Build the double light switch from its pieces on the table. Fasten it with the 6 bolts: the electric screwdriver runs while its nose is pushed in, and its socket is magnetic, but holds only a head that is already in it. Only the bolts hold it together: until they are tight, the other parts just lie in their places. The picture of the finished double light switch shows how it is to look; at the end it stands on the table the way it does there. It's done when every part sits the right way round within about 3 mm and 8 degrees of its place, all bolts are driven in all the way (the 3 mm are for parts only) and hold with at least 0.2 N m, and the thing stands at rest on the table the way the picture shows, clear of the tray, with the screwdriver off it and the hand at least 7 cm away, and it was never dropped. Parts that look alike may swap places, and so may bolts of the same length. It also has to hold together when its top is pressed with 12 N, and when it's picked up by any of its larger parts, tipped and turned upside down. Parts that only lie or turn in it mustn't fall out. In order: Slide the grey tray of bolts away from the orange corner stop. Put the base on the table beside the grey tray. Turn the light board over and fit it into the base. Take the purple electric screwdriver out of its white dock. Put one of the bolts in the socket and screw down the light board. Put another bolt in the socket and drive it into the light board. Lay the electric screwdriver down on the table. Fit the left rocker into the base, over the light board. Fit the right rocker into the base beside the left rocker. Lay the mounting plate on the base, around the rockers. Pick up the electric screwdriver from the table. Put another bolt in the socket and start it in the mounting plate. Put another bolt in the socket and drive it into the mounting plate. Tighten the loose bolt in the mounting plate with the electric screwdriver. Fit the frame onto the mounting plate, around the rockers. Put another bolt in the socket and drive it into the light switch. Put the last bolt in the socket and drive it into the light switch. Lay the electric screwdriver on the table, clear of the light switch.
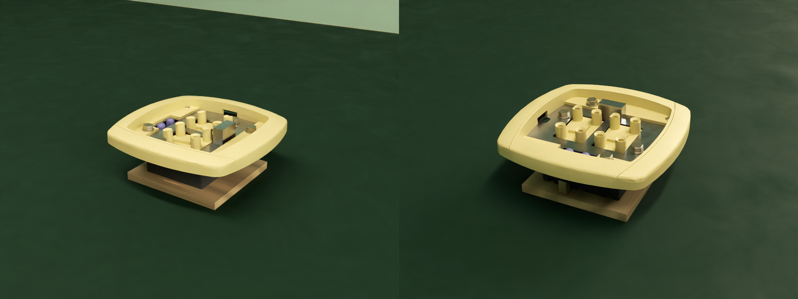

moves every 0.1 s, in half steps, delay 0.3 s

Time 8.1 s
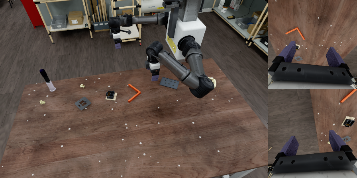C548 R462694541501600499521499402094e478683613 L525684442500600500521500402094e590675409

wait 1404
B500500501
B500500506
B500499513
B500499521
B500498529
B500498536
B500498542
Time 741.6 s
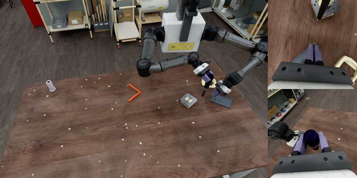C548 R621700449560542432425499434037e513695472 L646749455452587487476502597003e727690512

L558518502515504436500
L553526503515504442500
L545530503512502451500
L535532502508502465500
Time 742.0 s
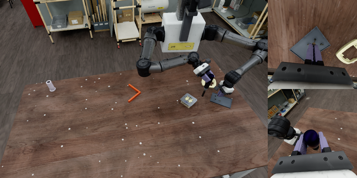C548 R621700449560542432425499434037e513695472 L659751456497600497479502598003e721682505

L522532502506502479500
L514528502
L506522502
L504516501e497500497
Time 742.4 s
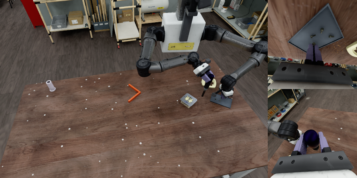C548 R621700449560542432425499434037e513695472 L667757456524597504481501598003e715683499

L502512499
hold
L502504501501500498500
hold
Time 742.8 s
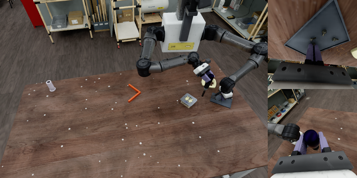C548 R621700449560542432425499434037e513695472 L668761456525597504481501598003e715683498

L501504502500500500514
L501504502500500500507
hold
hold
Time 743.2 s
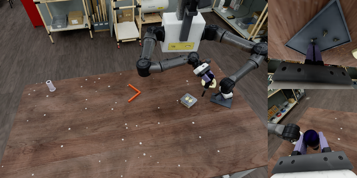C548 R621700449560542432425499434037e513695472 L668761456525597504481501598003e715683498

hold
hold
hold
hold
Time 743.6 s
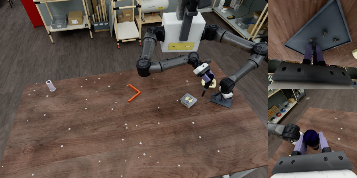C548 R621700449560542432425499434037e513695472 L668762456525597504481501598010e715683498

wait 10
L496490499
L490466497
L487454496
L492472498
hold
hold
